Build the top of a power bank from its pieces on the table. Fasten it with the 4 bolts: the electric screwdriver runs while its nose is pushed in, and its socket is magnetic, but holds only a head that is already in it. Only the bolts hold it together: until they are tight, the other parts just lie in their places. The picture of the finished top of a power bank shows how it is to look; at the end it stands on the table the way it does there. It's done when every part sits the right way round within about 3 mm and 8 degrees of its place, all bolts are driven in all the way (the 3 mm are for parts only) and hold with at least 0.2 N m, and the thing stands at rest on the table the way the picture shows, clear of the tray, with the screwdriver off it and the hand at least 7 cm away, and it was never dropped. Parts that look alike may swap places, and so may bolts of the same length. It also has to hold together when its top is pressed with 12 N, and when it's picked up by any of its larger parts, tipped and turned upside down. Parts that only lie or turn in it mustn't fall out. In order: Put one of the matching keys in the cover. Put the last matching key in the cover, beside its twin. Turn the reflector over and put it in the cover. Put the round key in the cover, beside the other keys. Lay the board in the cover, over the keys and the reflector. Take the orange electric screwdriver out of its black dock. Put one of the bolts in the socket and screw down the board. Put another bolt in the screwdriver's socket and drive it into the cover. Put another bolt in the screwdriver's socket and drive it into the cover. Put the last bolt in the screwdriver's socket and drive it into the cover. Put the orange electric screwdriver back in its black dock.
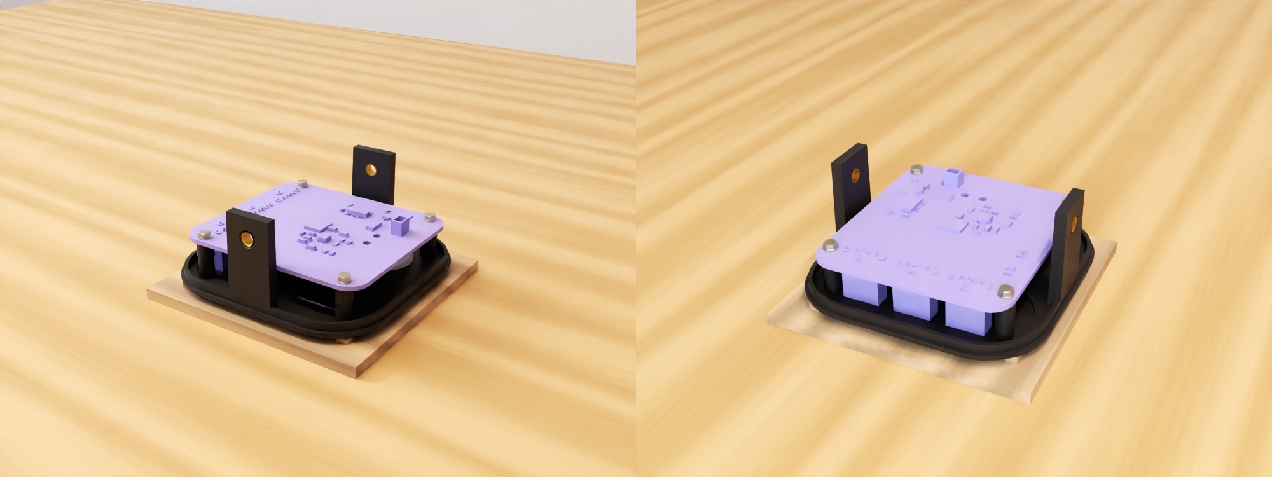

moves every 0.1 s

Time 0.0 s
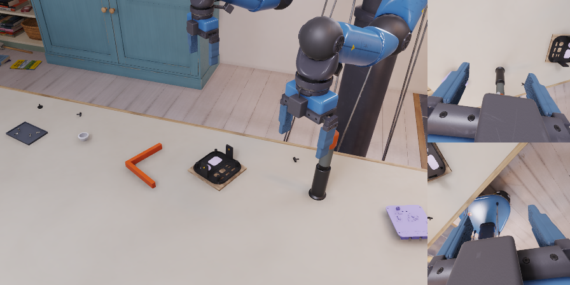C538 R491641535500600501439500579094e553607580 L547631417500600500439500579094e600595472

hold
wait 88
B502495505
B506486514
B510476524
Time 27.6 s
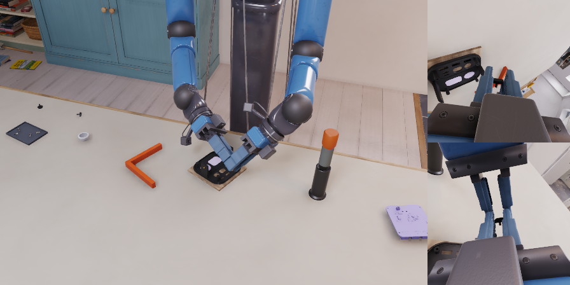C538 R511674452552534422449439439016e472637576 L511678448431571486449439439021e571637534

hold
R500499500500500500494
hold
R500500501500500500497
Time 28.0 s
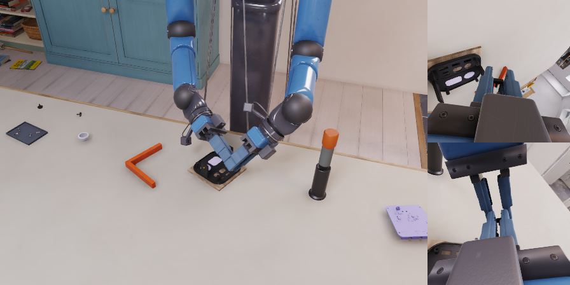C538 R511674452552534422449439439004e472637576 L511678448431571486449439439021e571637534

hold
R500500500500500500497
hold
L500499500
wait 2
R500500500500500500504
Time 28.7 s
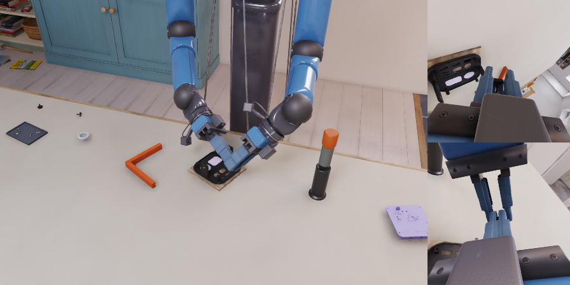C538 R511674452552534422449439439002e472637576 L511678448431571486449439439021e571637534

hold
hold
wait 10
L500499500500500501511
hold
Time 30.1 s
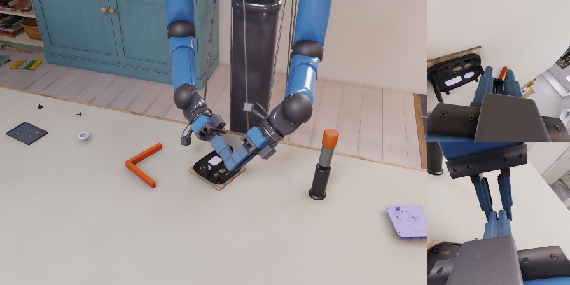C538 R511674452552534422449439439002e472637576 L511678448431571486450439439021e571637534

L500500501500500500500
L500500501
R500499501 L501499500
R498498503 L503497500
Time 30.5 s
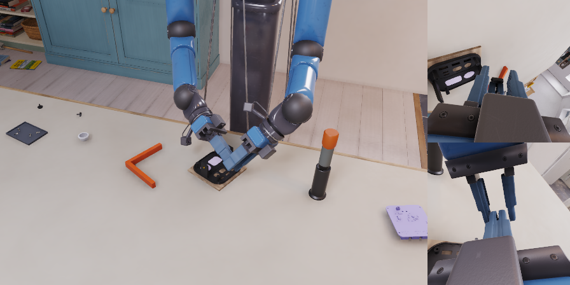C538 R511674452552534422449439439002e472637576 L511677449431571486450439439032e571637534

R497497506 L507494502
R499496510502498500500 L512490504500501499500
R505496514505495500500 L517488508498503497500
R518499516511491501500 L522492515496507493500
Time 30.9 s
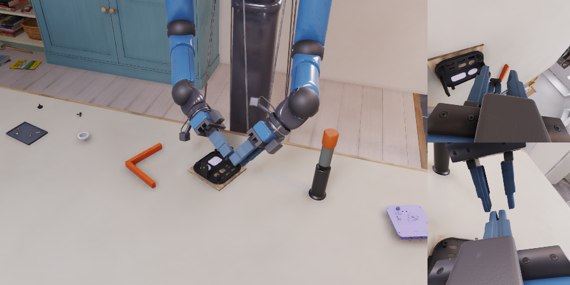C538 R511673456555537425452441435002e472637579 L516674450432572487447439441032e572637536

R528503517518488503500 L527499523494510489500
R531509517527487507500 L533505528492514484500
R525515517533491511500 L537508531491517481500
R510518513536499516500 L541508530492519479500
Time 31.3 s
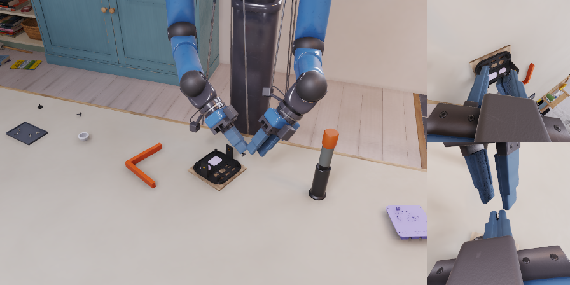C538 R523676464560565453468466411002e473637570 L530675462447584489425447460032e574637546

R495518509536508520500 L544506527493521477500
R483514505533516522500 L546503520495522476500
R476509503528521524500 L548500514498522476500
R473503501523523524500 L547497508500521476500
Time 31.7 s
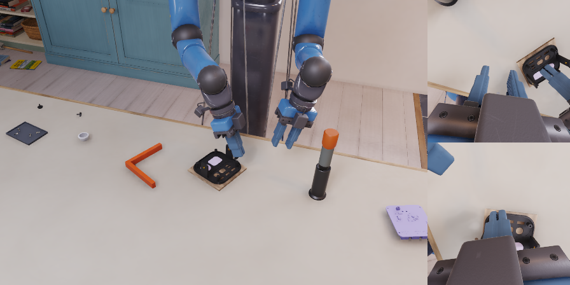C538 R517683467528595484454499411002e479633553 L550676471476597495403475492032e575637551

R475499499518522522500 L542494503502519479500
R481497499512517516500 L531494500502514484500
R488497499507511511500 L519496499502508490500
R494498500503505505500 L508497499501504495500
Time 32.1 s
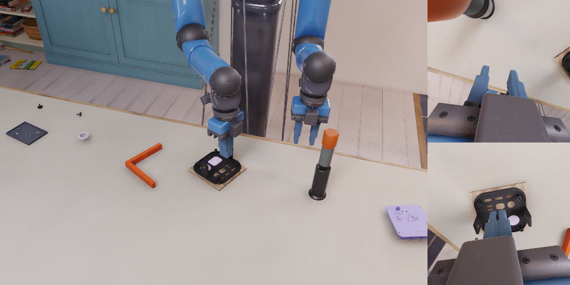C538 R508682466501600500432500427002e483629543 L563674471498600500401498512032e575637548

L502499500
R500499501500500500500
hold
hold
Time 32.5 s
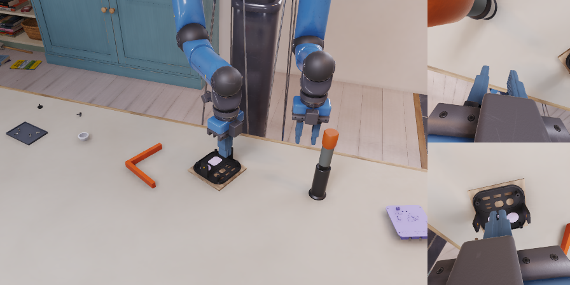C538 R508682467500600500431500427002e483629543 L564674471500600500401500514032e575637548

hold
hold
R500500500
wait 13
R500502499
R501505497
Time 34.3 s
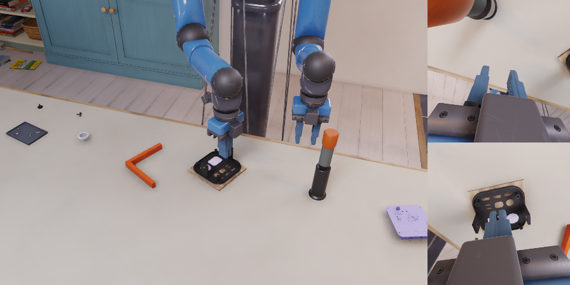C538 R508683466500600500431500427002e483629543 L564674471500600500401500514032e575637548

R501510496503499500500
R502515497506499499500
R502518498510499499500
R501519500513499499500
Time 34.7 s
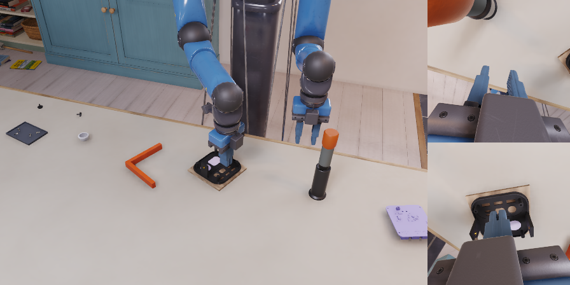C538 R509689465501599512433510427002e485626536 L564674471500600500401500514032e575637548

R500517502513500499500
R500515503509500499500
R501511502505500499500
R500506501
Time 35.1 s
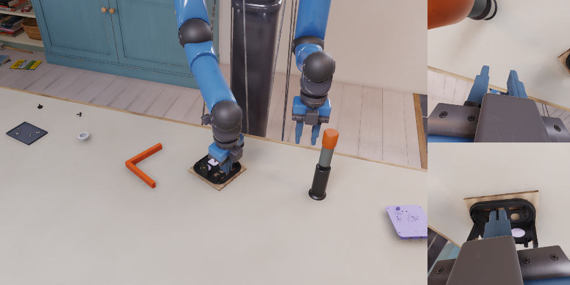C538 R509696466502597525433520429002e486620527 L564674471500600500401500514032e575637548

R500502500
hold
hold
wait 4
R499501501
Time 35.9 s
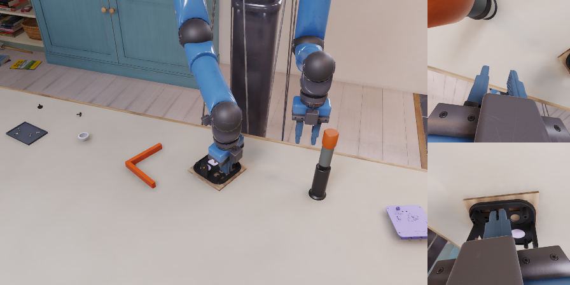C538 R509696466502597524433519429002e486620527 L564674471500600500401500514032e575637548

R499502501
R500502500
R500502500499500500500
R500502499
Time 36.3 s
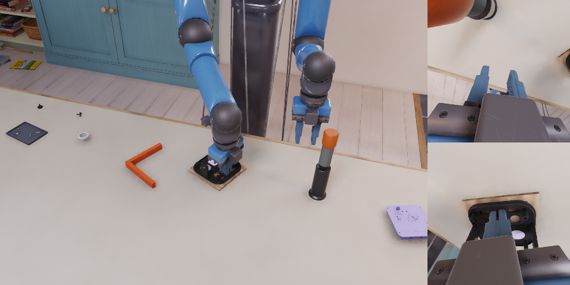C538 R508697466502597524433519428002e486620527 L564674471500600500401500514032e575637548

R500501499
R500500498
R500500498
R500500497499500500500
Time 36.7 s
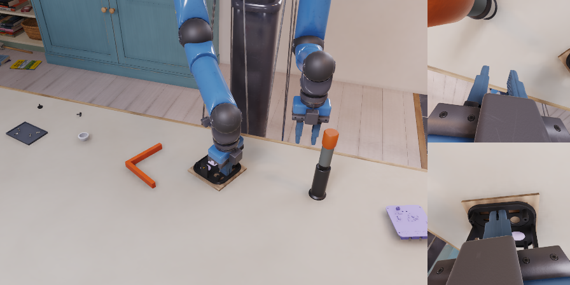C538 R509697466502597524433519429002e486619526 L564674471500600500401500514032e575637548

R500500498497500500500
R500500499495500500500
R500501500495500501500
R500501500494500501500
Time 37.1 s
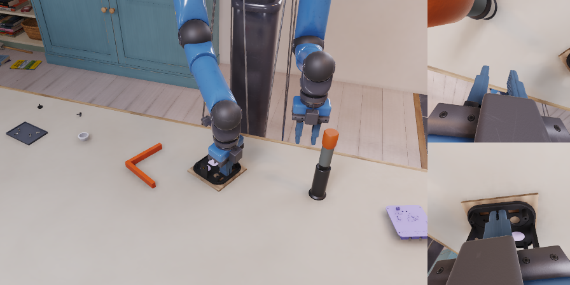C538 R509697465502598518433514428002e486622530 L564674472500600500401500514032e575637548

R500501500494500500500
R500501500494500500500
R500501500494500501500
R500502501494500501500
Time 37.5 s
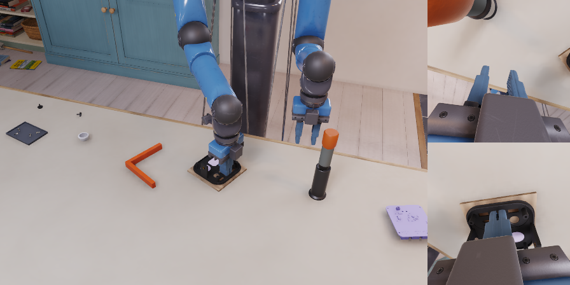C538 R508697465501599510433508427002e485625536 L564674471500600500401500514032e575637548

R500502501494500500500
R500501501495500500500
R500501501496500500500
R500501501497500500500
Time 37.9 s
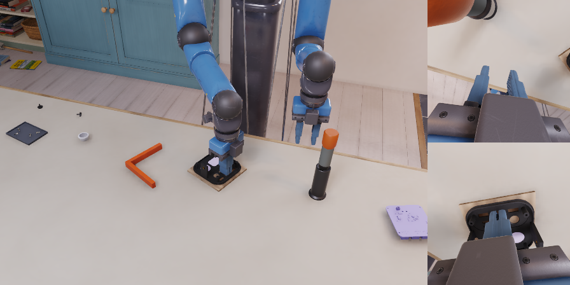C538 R508697465500600501433501426002e484628541 L564674471500600500401500514032e575637548

hold
hold
hold
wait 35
R500501500500500500515
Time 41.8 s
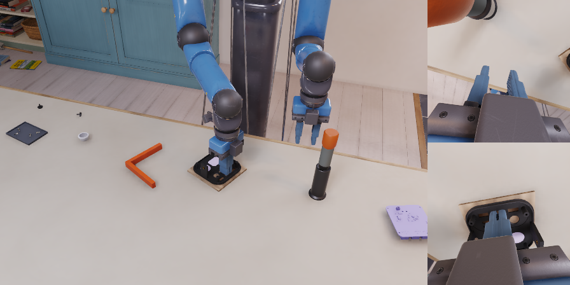C538 R508697465500600499433500426002e484628541 L564674471500600500401500514032e575637548

R500501500500500500506
hold
hold
R500500500500500500493
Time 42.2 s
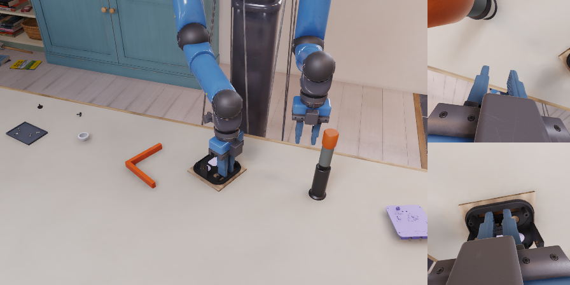C538 R508698465500600499433500426009e484628541 L564674471500600500401500514032e575637548

R500497501
R500493501
R500486501
R500479501
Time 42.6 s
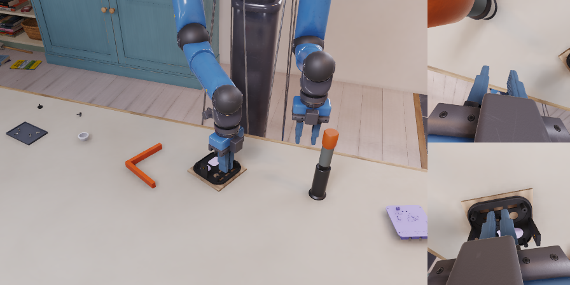C538 R508693466500600499433500426010e484629542 L564674471500600500401500514032e575637548

R498472502500499500500
R494470505500497500500
R484476511500494500500
R474485518501491500503
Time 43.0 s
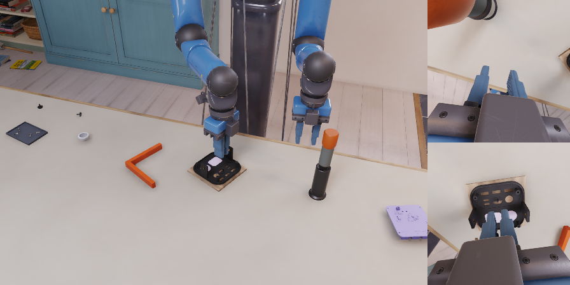C538 R504682469500600499438499422010e482630545 L564674471500600500401500514032e575637548

R464493523501488501500
R459499527500486501507
R458501528500486500500
R458501528501487500506
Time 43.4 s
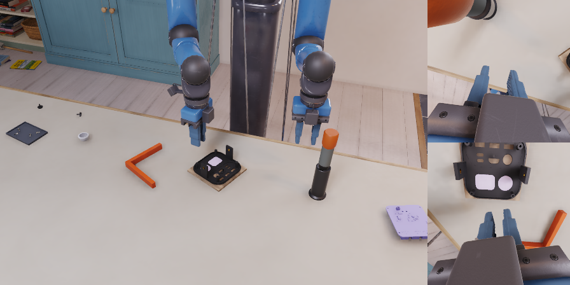C538 R486681481501600499455500411022e475635558 L564674471500600500401500514032e575637548

R458501528501488501500
R458501528500488501503
R459501527500489501500
R458502528500490501504
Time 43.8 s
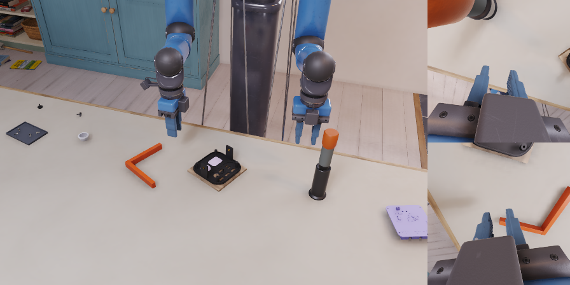C538 R468681493501600500471500404029e472637571 L564674471500600500401500514032e575637548

R457503528500491501500
R457503527501492501504
R458504527501493501500
R458505528500494501504
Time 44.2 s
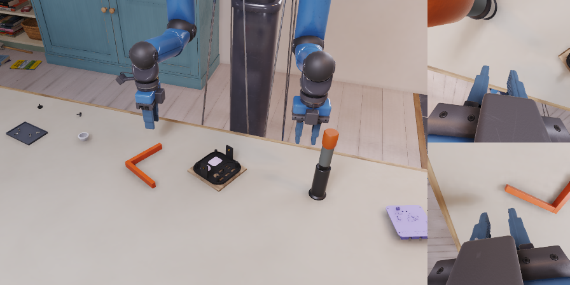C538 R452683504501600500481500402033e472637580 L564674471500600500401500514032e575637548

R458505528500495501500
R458505527501495501500
R457505527501496501500
R457506528500496501503
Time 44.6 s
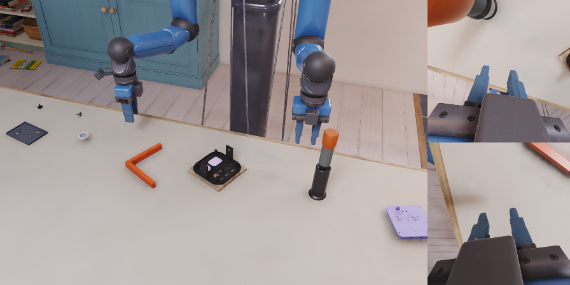C538 R431685517501600500490500401040e475637584 L564674471500600500401500514032e575637548

R458506528500496501500
R459506528501495501500
R458506528501495501500
R458507529501495501500
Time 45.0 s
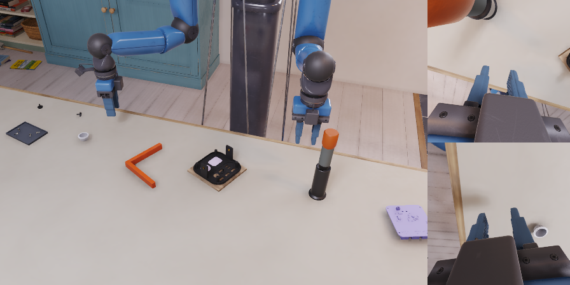C538 R413688530501600500497500400040e475637582 L564674471500600500401500514032e575637548

R458507528500494501500
R458508527500493501500
R459509527501493501500
R463510524501493501500
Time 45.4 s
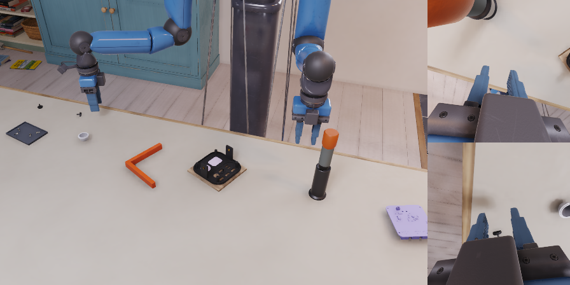C538 R396691542501600500508500400040e469637577 L564674471500600500401500514032e575637548

R471513518501494500500
R481514512501496500500
R491512506500498501500
R497509502
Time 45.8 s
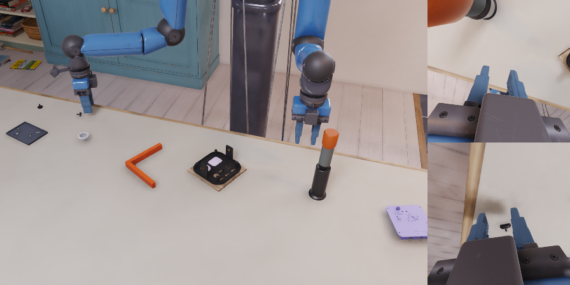C538 R389697546501600500513500401040e463637576 L564674471500600500401500514032e575637548

R500505500
hold
hold
hold
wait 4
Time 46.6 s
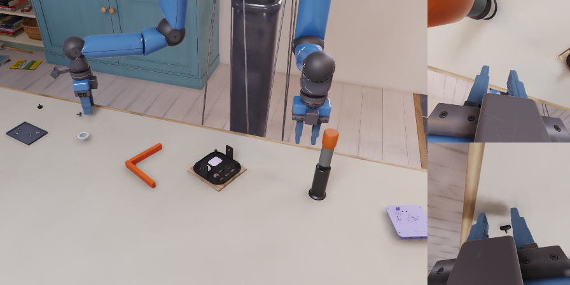C538 R389698546501600500513500401040e463637576 L564674471500600500401500514032e575637548

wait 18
R500500500500500500503
R498500499
R494500498500500500497
R491501496500499500500
R488503494500499500497
